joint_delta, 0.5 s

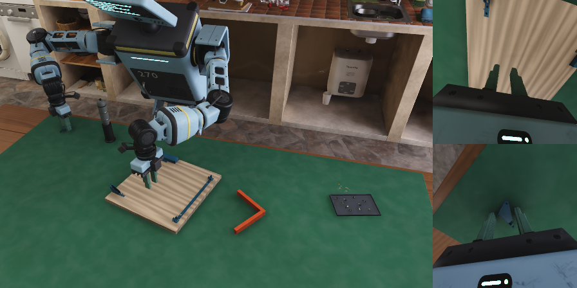R joints 133 85 -123 131 -104 73 75, 345 -386 14, 0 0 -100, 46 89 0, 41. L joints 107 24 -71 65 -107 97 -65, 640 191 75, 0 0 -100, -97 23 0, 24. Torso joints 352. Base. Camera 1396 659 889, -76 -23 -60, -28 96 -1

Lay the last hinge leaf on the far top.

R499502500501497498500460
